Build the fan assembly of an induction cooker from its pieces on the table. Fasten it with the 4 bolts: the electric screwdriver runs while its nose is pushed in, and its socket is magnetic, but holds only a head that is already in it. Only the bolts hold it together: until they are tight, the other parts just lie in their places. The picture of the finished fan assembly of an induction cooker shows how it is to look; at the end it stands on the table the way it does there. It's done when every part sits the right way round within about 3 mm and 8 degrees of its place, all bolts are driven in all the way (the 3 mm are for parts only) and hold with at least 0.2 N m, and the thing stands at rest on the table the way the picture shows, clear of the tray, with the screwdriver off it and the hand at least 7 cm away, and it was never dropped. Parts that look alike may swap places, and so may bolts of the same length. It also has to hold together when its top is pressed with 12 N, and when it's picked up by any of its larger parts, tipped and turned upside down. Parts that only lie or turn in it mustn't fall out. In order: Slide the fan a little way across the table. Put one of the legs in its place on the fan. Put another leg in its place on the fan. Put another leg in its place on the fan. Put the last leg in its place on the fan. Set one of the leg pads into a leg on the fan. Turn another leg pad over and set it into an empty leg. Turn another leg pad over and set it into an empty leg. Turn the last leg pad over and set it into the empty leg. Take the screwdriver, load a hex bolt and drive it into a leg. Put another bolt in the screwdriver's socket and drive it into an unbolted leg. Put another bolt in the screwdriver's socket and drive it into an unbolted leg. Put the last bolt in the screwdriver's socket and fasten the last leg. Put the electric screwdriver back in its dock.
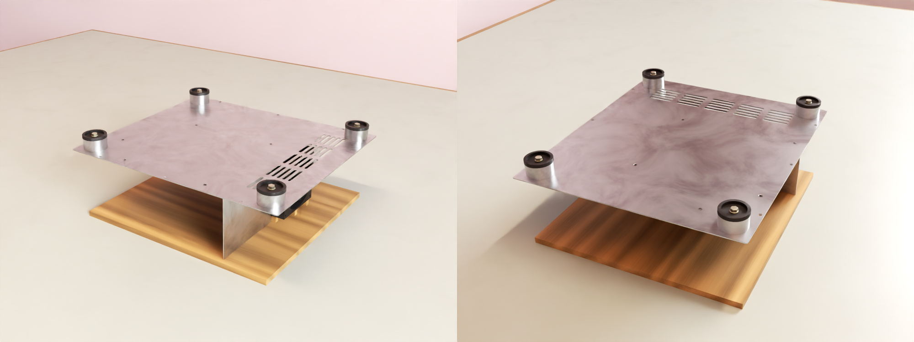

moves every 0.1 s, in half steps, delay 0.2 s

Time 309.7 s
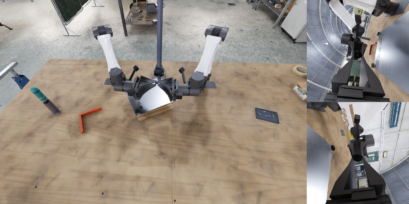C551 R499628380598498479498400498025 L503627384400498509499600502022

R458502501496516519500 L576506478496484496500
R460506502493518525500 L587510468493474495500
R464512502493518529500 L588516462493466493500
R468514500494518533500 L586516460493462491500
R470512499492516537500 L578516463493462491500
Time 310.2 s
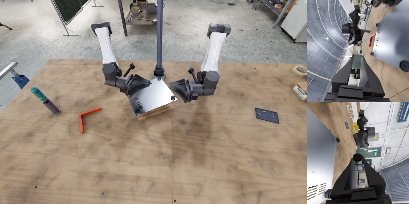C551 R490630381594514467514401500025 L521628377400503492503600498022

R468510502490512539500 L573516466493462489500
R469508507492506539500 L569516466493462489500
R471508513494502539500 L569518466494462487500
R472510519494500539500 L573520466496462486500
R470512519494498539500 L577520467496464484500
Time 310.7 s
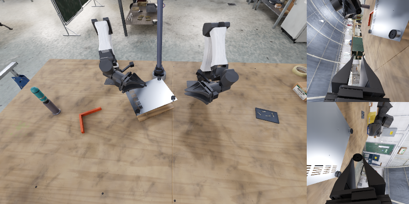C551 R483635383582541460545411502025 L539632368408510461513599495022

R470514521496494539500 L581516467496464482500
R472514519498492540500 L583512465496464480487
R472512519500490538500 L583512467498464478500
R474512519500488538500 L586514473500466478500
R472512519500486538500 L588514480504468477500
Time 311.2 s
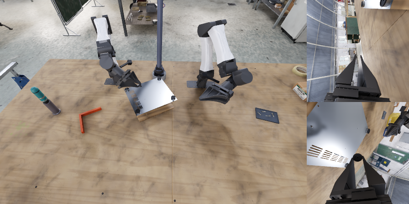C551 R475639388567565463571430506025 L558638361426522436528596500009

R472508519500484538500 L591514486505468475500
R472508517502482536500 L593514490507470475500
R471508515502482536500 L594516494509470475500
R471510513502480536500 L596518497513472474500
R471508513502480534500 L595518506515474472500
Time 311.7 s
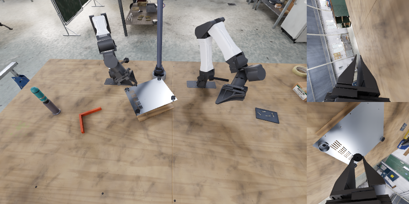C551 R468642393548583472588455515025 L580642357450537422545588513009

R471506513502478534500 L596518510517476472500
R471504513504476534500 L594518512519476474500
R473502511503476532500 L596518510521478476500
R473504509505476530500 L597518507523480475500
R475504509505478528500 L597518505525480475500
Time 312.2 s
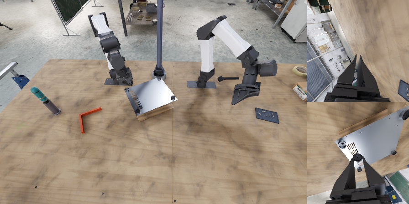C551 R461645396527595482593480531025 L602646359477556421558573535009

R477504507505478526500 L595518506527482475500
R481504506503480524500 L593516508530482477500
R484508504502482520500 L592514512530484479500
R488512503504486516500 L592512512530484479500
R490518503504488514500 L592514512532486480500
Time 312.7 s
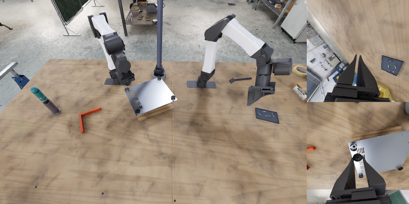C551 R456646398509599488589497546025 L625650360502575433563551558009

R492520505503490512500 L591516506534488482500
R495522507503492510500 L589518500534490484500
R496520504 L583518501532492484500
R498518500 L577522504531492487500
L565524505527494489500
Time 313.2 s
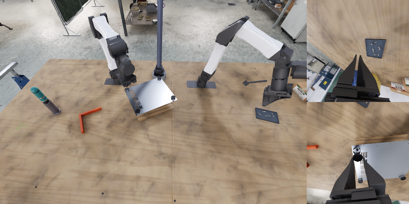C551 R454650399503599490586503551025 L646653360520587456562523575009

L555526504525496491500
R498504500 L544528501521498494500
L536530498515498494500
R498502500 L522532500512500497500
R498500500 L512528503508502499500
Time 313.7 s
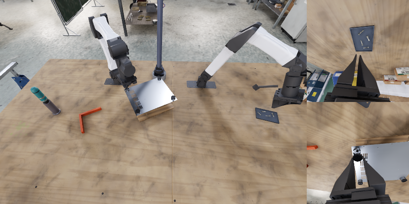C551 R454651399503599490586502551025 L659659361529592473560505580009

L508522499
R498500498500500500500 L506516497
hold
L500514500
L498514502504500502500
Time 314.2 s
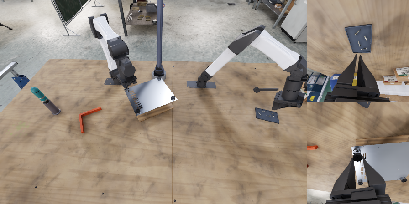C551 R454651399503599490586502551025 L661662361530592475560503580009

hold
hold
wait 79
R498502498
R498510498500500500500 L500506500504504502500
R496518496502502502500 L500504498506510501500
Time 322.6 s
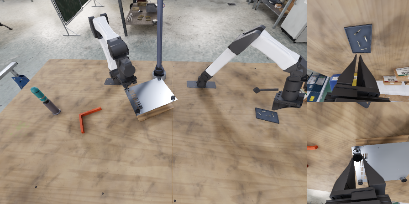C551 R454651399503599490586502551025 L661663361530592475560502580009

R494524499502504502500 L504502498510516501500
R496524498 L508502497512522501500
R496518500 L512502497516530502500
R498512498 L514506496519534504500
L514508496519536504500
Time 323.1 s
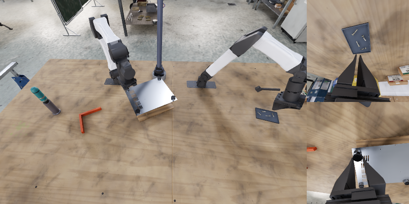C551 R454655398503600491586502550025 L662663361526594479570497571009

R500506500 L512508499517536504500
L512508499517538504500
R498504500 L512508499517538506500
R498502500 L512508499517538506500
R500502500 L512508499517538506500
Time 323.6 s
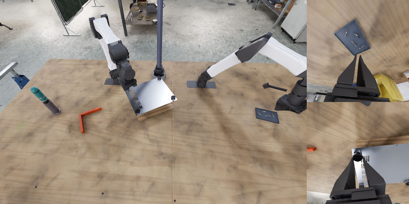C551 R454655398503600491587502550025 L665664361517597485588491546009

R500500500 L510508499515538508500
R500500500500500500500 L510508499515538508500
L508508497513534507500
L508508497511532507500
R498500498 L508510499509528507500
